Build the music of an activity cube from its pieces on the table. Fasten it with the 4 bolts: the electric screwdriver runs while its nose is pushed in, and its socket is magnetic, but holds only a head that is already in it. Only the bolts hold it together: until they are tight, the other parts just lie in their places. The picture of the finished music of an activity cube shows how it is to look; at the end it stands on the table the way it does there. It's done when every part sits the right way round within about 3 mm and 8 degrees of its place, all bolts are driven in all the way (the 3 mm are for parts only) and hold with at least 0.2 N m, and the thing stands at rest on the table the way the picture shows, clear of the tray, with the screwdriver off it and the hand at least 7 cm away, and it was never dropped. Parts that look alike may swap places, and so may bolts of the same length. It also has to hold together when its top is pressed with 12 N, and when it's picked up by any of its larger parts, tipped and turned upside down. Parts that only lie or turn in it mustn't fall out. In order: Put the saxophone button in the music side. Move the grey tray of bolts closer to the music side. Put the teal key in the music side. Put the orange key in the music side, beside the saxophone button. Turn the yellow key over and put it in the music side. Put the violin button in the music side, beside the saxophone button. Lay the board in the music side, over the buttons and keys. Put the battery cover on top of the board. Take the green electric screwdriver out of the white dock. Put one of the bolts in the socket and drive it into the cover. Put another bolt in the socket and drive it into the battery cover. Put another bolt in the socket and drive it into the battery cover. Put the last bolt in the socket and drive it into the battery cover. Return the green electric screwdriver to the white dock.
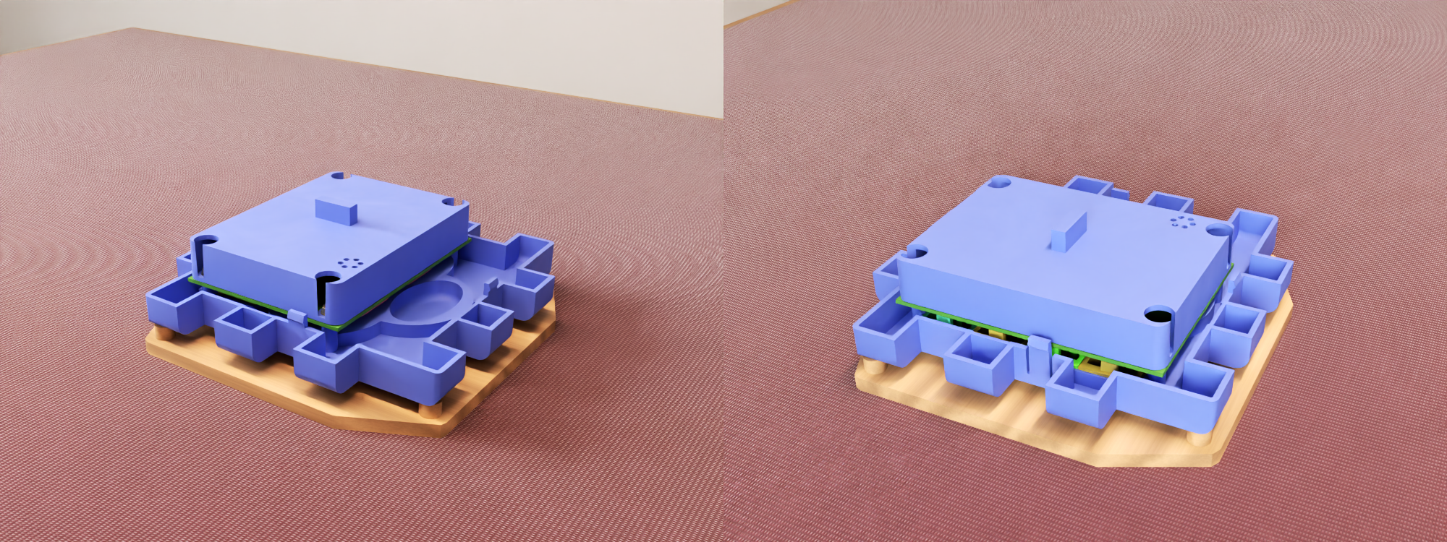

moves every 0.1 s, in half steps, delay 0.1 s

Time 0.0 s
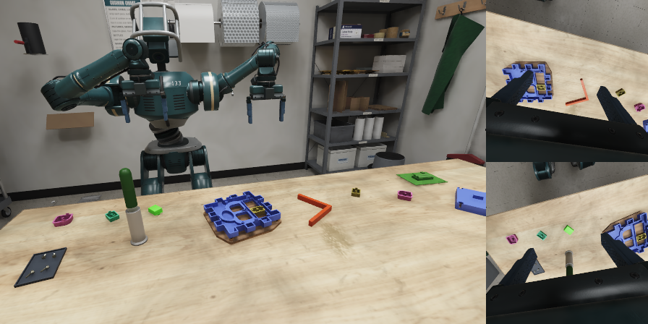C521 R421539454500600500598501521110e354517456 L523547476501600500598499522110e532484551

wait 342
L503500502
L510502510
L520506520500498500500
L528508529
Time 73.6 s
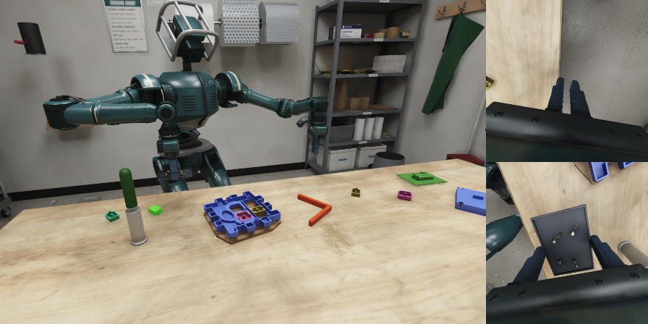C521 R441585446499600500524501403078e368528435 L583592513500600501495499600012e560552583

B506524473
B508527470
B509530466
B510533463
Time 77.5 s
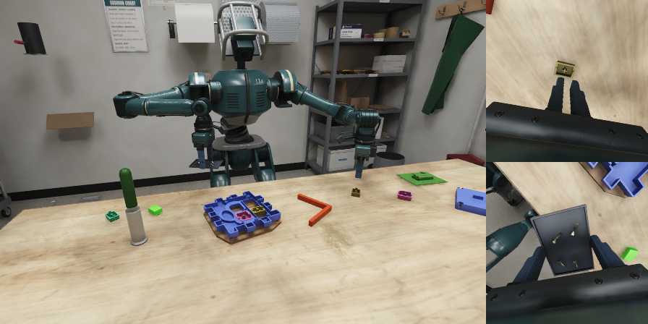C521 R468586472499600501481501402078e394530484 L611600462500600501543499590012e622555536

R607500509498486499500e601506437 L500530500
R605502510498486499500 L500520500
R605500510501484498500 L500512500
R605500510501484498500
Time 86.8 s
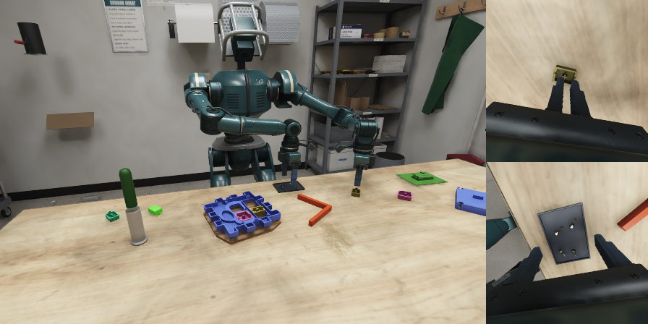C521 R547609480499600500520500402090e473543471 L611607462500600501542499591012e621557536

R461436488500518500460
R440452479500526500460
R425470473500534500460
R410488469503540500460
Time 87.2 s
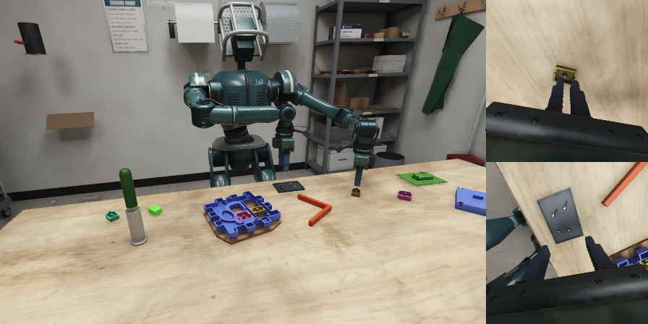C521 R539593477500600500507500400057e465536467 L611607462500600501542499591012e621557536

R401498465502544501465
R397502464500546500500
R398500465500546500500
R397498466502546501500
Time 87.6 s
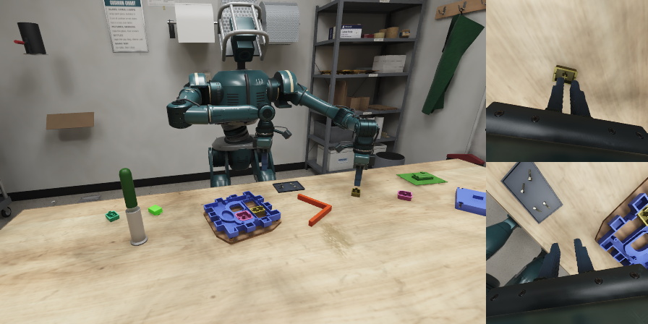C521 R522591471500600500480500402025e444536465 L611607462500600501542499591012e621557536

R402498467502546501500
R403498466502546501500
R401500465500546500500
R398500465499546502500
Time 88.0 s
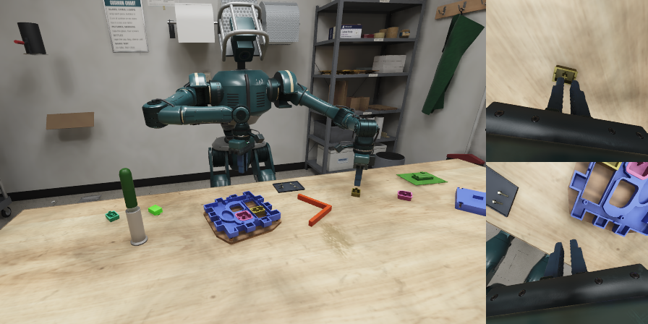C521 R498591463501600501445501416013e423536468 L611607462500600501542499591012e621557536

R398502465499546502500
R398502465502546501500
R396504465502546501500
R396502465500546500500
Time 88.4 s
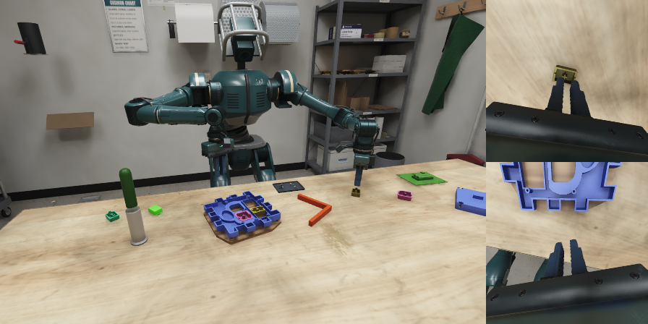C521 R479591457501600500423500436013e404535477 L611607462500600501542499591012e621557536

R398500465500546500500
R398498465500546500500
R401500465500546500500
R400500463499546502500
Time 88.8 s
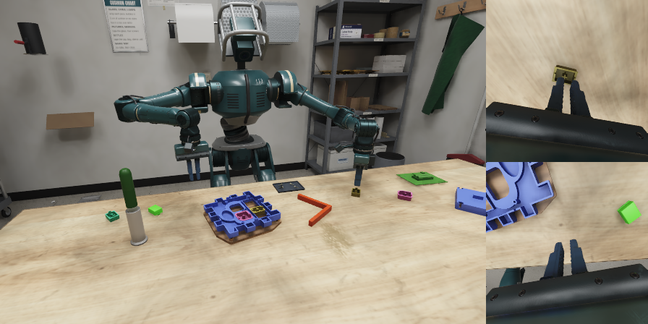C521 R455591449501600500405501470013e391533488 L611607462500600501542499591012e621557536

R398500465500546503500
R400500466500546500500e470484535
R402500467500546500500
R399498468500546500500
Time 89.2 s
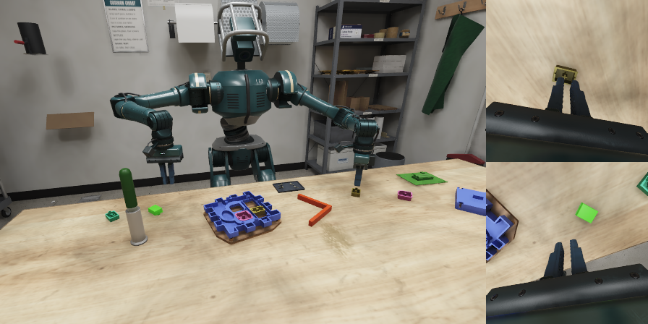C521 R434591441501600500400501503013e383531497 L611607462500600501542499591012e621558536

R399500468500546500500
R398502465499546502500
R400500463499546502500
R406508468500542500500
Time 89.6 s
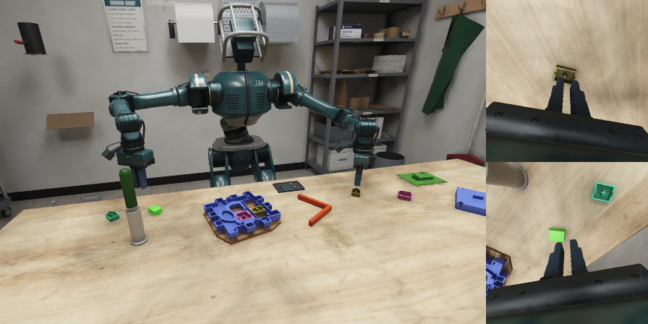C521 R412591434501600500407501537013e380530502 L611607462500600501542499591012e622558536

R415520473500538500500
R433534479500530503500
R448544483500524503500
R469548491499516502500
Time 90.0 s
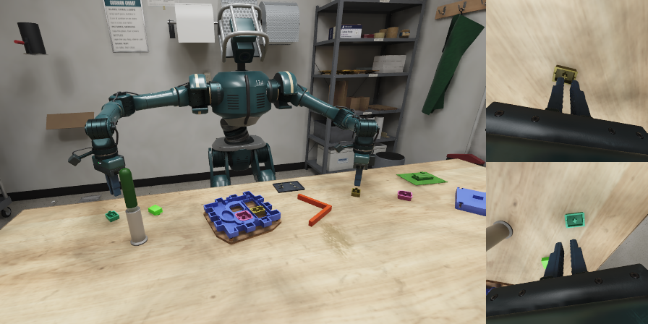C521 R394595428501600500421501561013e380531501 L611607462500600501542499591012e622558536

R482548497
R494538498500502500500
R498528499
R500514500
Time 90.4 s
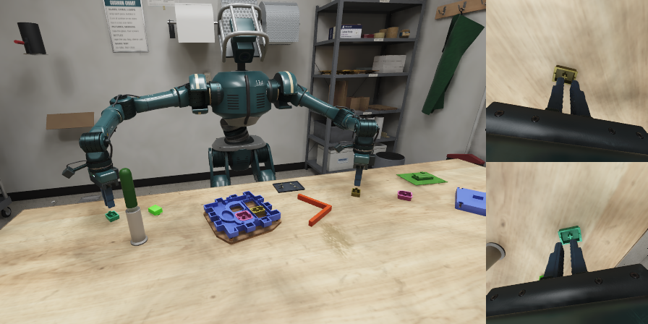C521 R390605427501600500426501567013e381534500 L611607462500600501542499591012e622558536

hold
hold
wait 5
L500502500
L501506498
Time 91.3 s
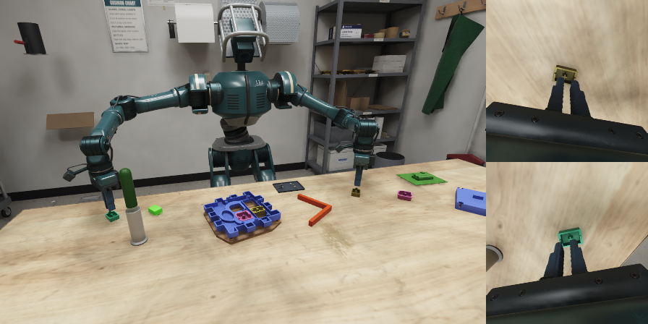C521 R390606427501600500426501567013e381534500 L611607462500600501542499591012e622558536

L500512497
L500516497500502500500
L500522497
L498524496
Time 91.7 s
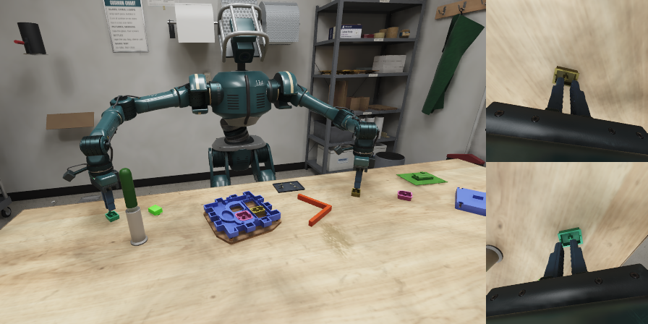C521 R390606427501600500426501567013e381534500 L611610462500600501543499590012e621559536

L498524496
L498520499
L500516500
L500508500
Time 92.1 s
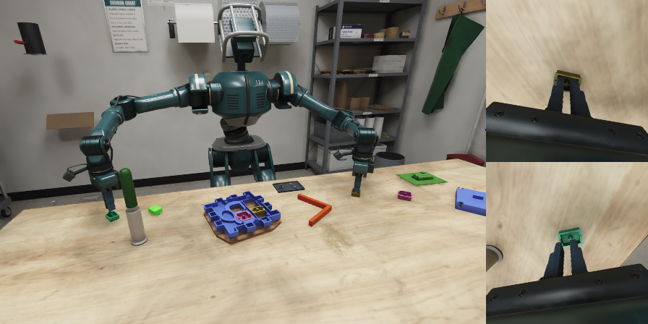C521 R390606427501600500426501567013e381534500 L610614461500600501543499590012e620561535

L500504500
hold
L500500500500502500488
hold
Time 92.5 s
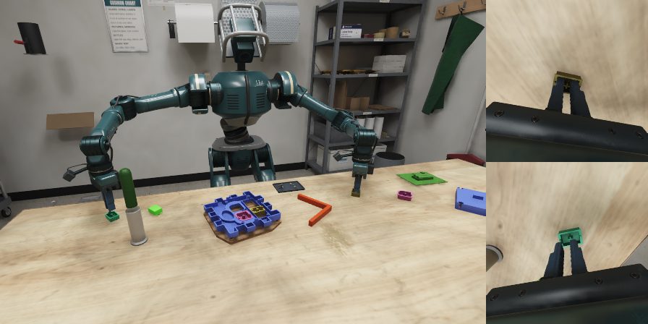C521 R390606427501600500426501567013e381534500 L610615461500600501543499590012e620561535

hold
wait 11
L500496500
L500488500
L500470500
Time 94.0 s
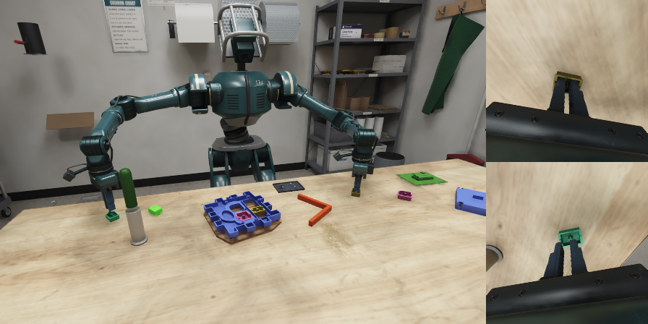C521 R390606427501600500426501567013e381534500 L610615461500600501544499590009e620561535

L500452500
L496436499
L486428499500502500500
L471430495500504500500
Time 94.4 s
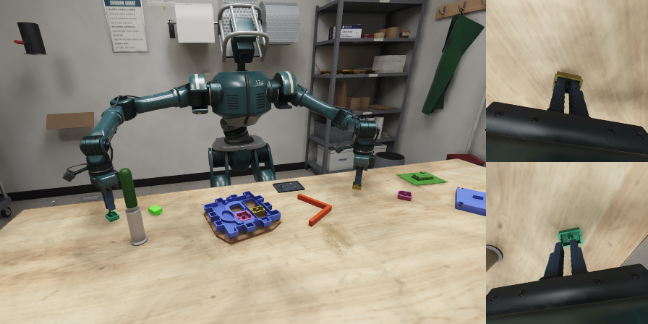C521 R390606427501600500426501567013e381534500 L610606461500600501544499590009e621558535

L456438492500508500500
L435456486500512500500e487486467
L417474484500516500500e485482461
L403490481500518500500
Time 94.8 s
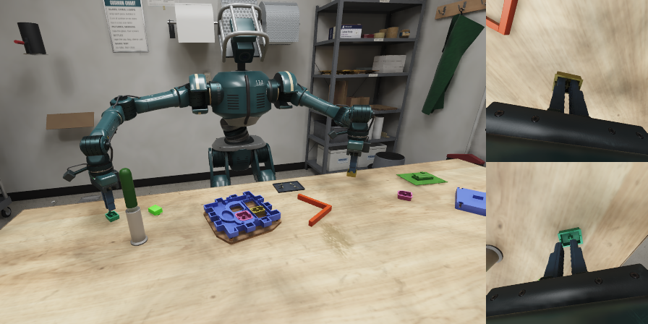C521 R390606427501600500426501567013e381534500 L601593459500600500548499587009e620555530

L396500481500518500500e469492451
L393504478502518501500e465490448
L395502475500520500500
L393500476499520502500
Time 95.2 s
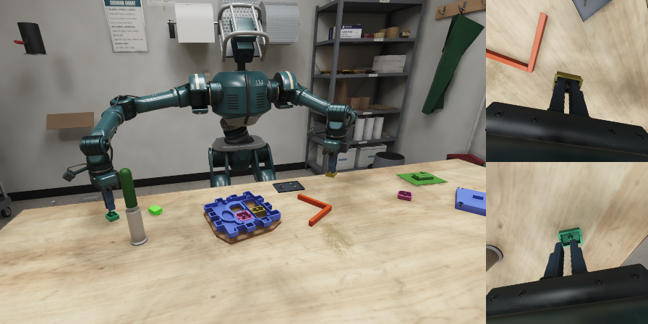C521 R390606427501600500426501567013e381534500 L580592455501600501560499580009e614553520

L393498476499520502500
L395498475500518500500
L396500478500518500500
L396500478500520500500e433492453
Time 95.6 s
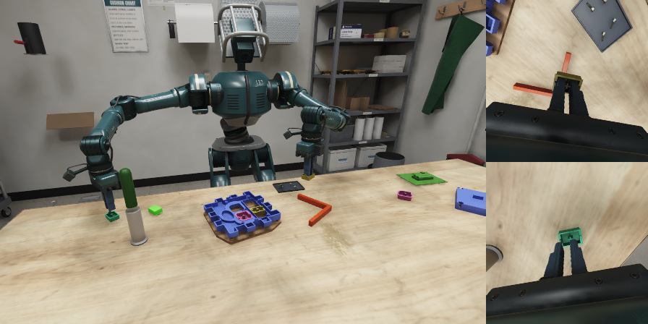C521 R390606427501600500426501567013e381534500 L557592450501600501571499571009e601554508

L397498479500520500500
L396498478499520502500
L397498479499520502500
L401502482499520502500
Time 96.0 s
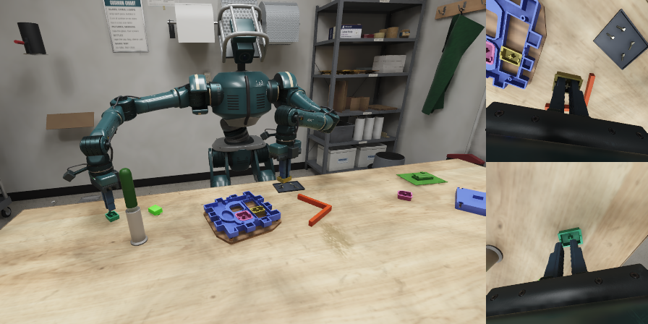C521 R390606427501600500426501567013e381535500 L535591445501600501580499560009e585552499

L401506482498518499500
L414516484498516499500
L433530486499512502500
L453538489499508502500
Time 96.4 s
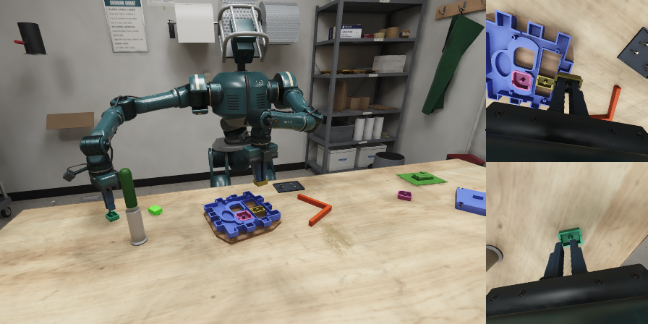C521 R390606427501600500426501567013e381535500 L514593442502600500587498549009e567550493

L469542494500506500500
L482536497
L493526500
L497514500
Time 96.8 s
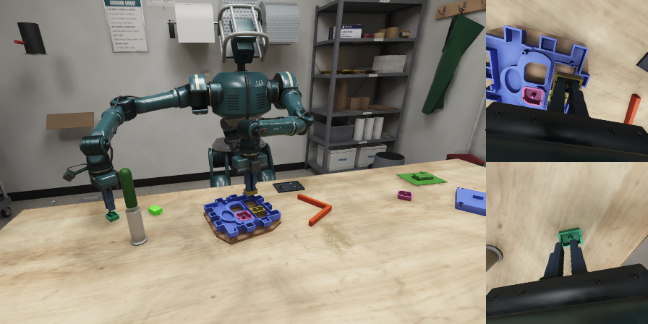C521 R390606427501600500426501567013e381535500 L507601440501600500590499545009e559552493

hold
L500502500
hold
hold
hold
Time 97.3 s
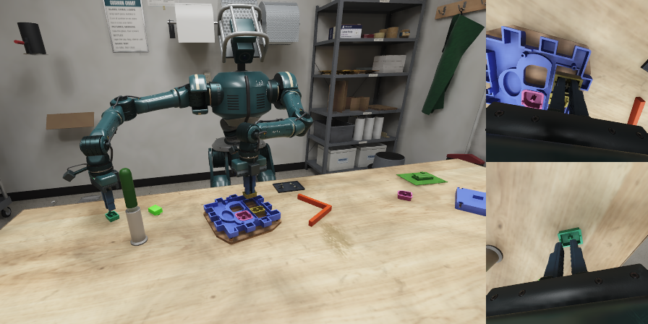C521 R390606427501600500426501567013e381535500 L507603440501600500590499545009e559553494

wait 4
L500504500
L500506500
L500510500500502500500e502496501
L497510500
L498510499
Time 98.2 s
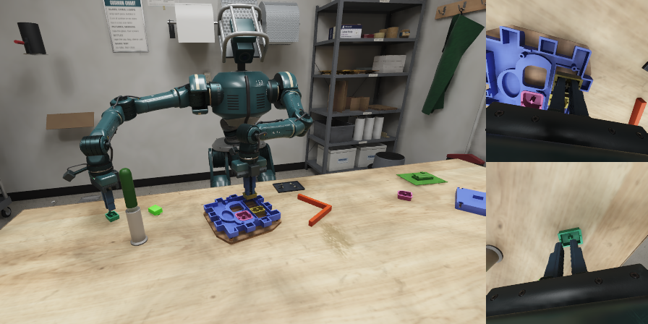C521 R390606427501600500426501567013e381534500 L507604440501600500590499544009e559553494

L497512500500502503500
L497510500
L499508502
L499508502
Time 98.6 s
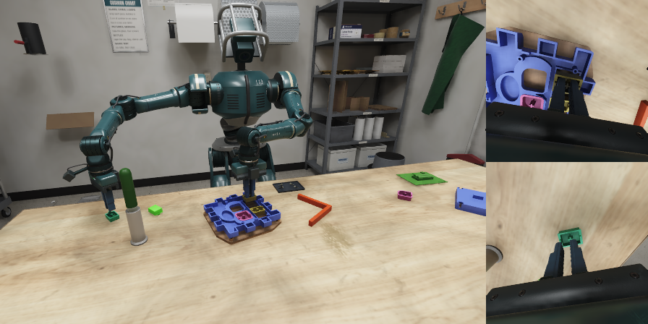C521 R390606427501600500426501567013e381534500 L506607440500600500590500543009e559553494

L500508500
L500506500
L500508500
L500508500
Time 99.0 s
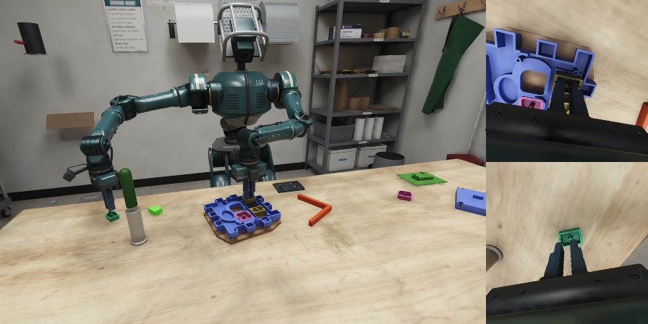C521 R390606427501600500426501567013e381534500 L506608440500600500590500543009e559554495

L500510500
L500512500
L500512497
L501510498
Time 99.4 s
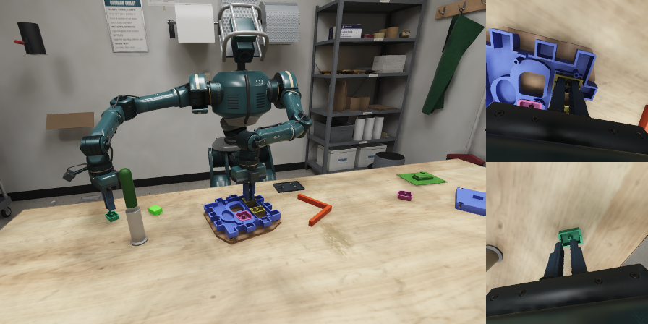C521 R390606427501600500426501567013e381534500 L506610440500600500590500543009e558555495

L500508500
L500508500
hold
L500500500
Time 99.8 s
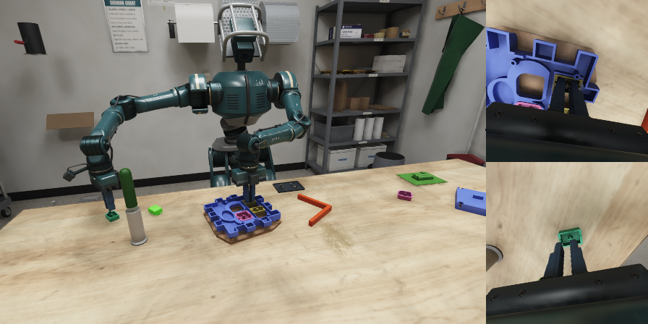C521 R390606427501600500426501567013e381534500 L506612440500600500590500543009e558556495

hold
hold
hold
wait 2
L500500500500500500514
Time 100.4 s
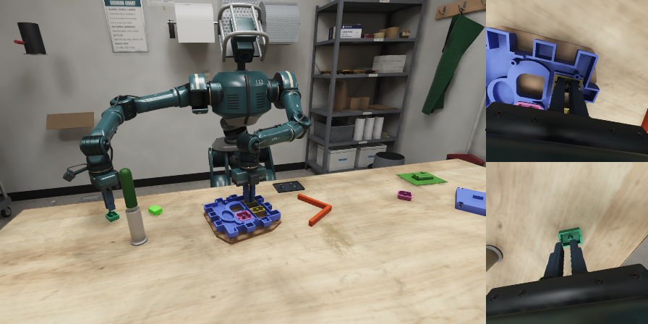C521 R390606427501600500426501567013e381534500 L506612440500600500590500543009e558556495

L500500500500500500504
hold
hold
hold
L500500500500500500497
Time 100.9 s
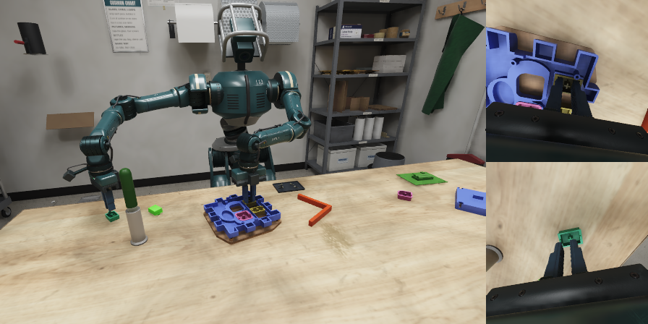C521 R390606427501600500426501567013e381534500 L506612440500600500590500543015e558556495

hold
hold
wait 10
R498500503 L500494500
R496500505 L500486500
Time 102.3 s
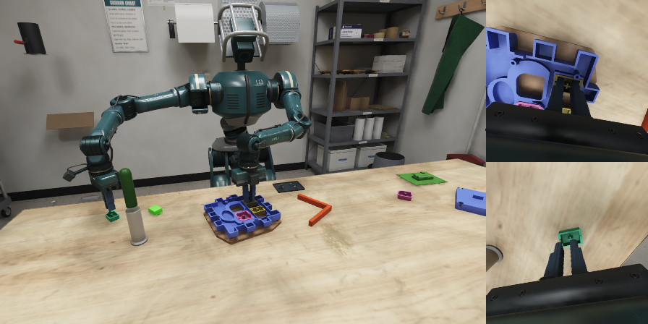C521 R390606427501600500426501567013e381534500 L506612440500600500590500543012e558556495

R497500508500502500500 L500474500
R497500508 L500462500
R498500506500502500500 L500450500
R496500505 L500442500
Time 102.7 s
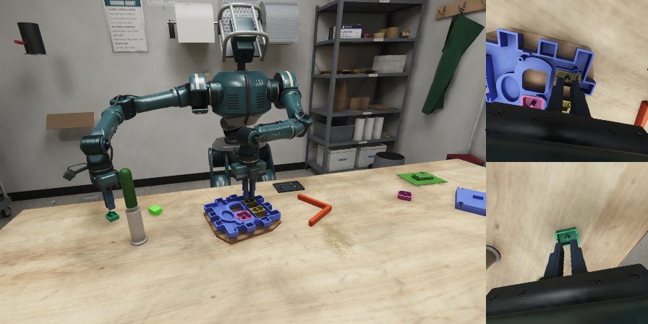C521 R389606429501600500427501568013e381534501 L506605440500600500590500543012e558554494

L501444498
L500452500
L500464500
L500478500
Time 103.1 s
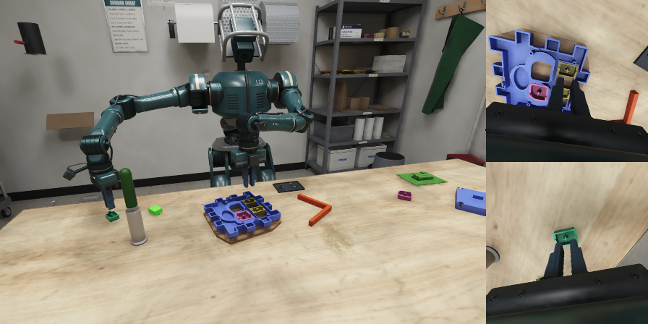C521 R389606429501600500427501568013e380534501 L506594440500600500590500543012e559549493

hold
hold
L500500500
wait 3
R502502501
R500504500
